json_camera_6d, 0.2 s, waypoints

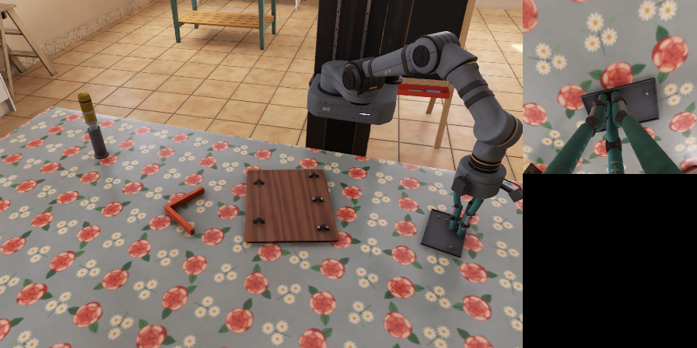R 518 140 1047, 1 80 60, -2 60 -80, 12. Base. Camera 766, -1 -80 -60
{"arm": {"position": [0.518, 0.140, 1.047], "rotation": [1.000, 0.000, -0.021, -0.017, 0.596, -0.803], "gripper": 0.012}, "base": [0.000, 0.000, 0.000]}

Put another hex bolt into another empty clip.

{"arm": {"position": [0.518, 0.140, 1.047], "rotation": [1.000, 0.000, -0.021, -0.017, 0.596, -0.803], "gripper": 0.008}, "base": [0.000, 0.000, 0.000]}
